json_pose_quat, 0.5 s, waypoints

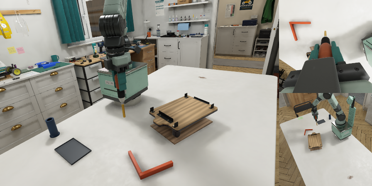R 265 -314 271, 0 0 -100, -94 35 0, 34. Camera 717 -763 517, -57 71 -41, 80 59 -8
{"arm": {"position": [0.265, -0.314, 0.271], "rotation": [0.001, 0.572, -0.820, -0.001], "gripper": 0.034}}

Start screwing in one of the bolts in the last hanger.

{"arm": {"position": [0.397, -0.250, 0.263], "rotation": [0.000, 0.572, -0.820, 0.000], "gripper": 0.024}}
